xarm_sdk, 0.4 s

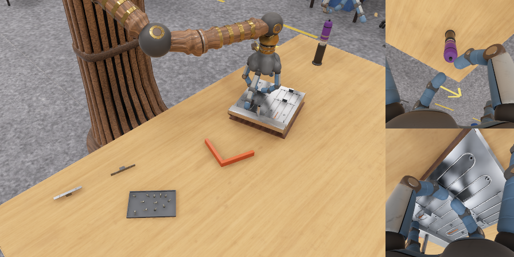R 653 205 832, 1 -3 -100, 96 28 0, 13, tips 0 -16 163, 135 0 167, 0 16 163, -126 0 172. L 652 682 1021, 0 0 -100, -15 -99 0, 29, tips 0 24 163, 146 0 157, 0 -24 163, -146 0 158. Base. Camera 1263 -748 1630, -53 51 -68, 69 73 0
right.set_servo_cartesian([652.6, 204.9, 831.8, -180.0, 1.6, 106.0])
right.set_gripper_position(56)
right.move_thumb(0.0, -16.4, 162.8)
right.move_index(135.2, -0.1, 166.7)
right.move_middle(0.1, 16.1, 162.6)
right.move_ring(-126.0, -0.1, 171.7)
left.set_servo_cartesian([651.5, 682.5, 1021.0, 180.0, 0.1, -8.4])
left.set_gripper_position(124)
left.move_thumb(0.0, 24.2, 162.9)
left.move_index(146.1, 0.0, 157.4)
left.move_middle(0.0, -24.0, 163.1)
left.move_ring(-145.8, 0.0, 157.7)
base.move(0.0, 0.0, 0.0)

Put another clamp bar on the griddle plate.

right.set_servo_cartesian([652.7, 204.8, 831.9, -180.0, 1.6, 106.0])
right.set_gripper_position(127)
right.move_thumb(0.0, -24.1, 162.8)
right.move_index(141.2, -0.1, 161.7)
right.move_middle(0.0, 24.6, 162.6)
right.move_ring(-139.8, -0.1, 162.2)
left.set_gripper_position(125)
left.move_thumb(0.0, 23.8, 163.0)
left.move_index(146.4, 0.0, 157.4)
left.move_middle(0.0, -24.1, 163.0)
left.move_ring(-145.9, 0.0, 157.8)
base.move(0.0, -0.1, 0.0)
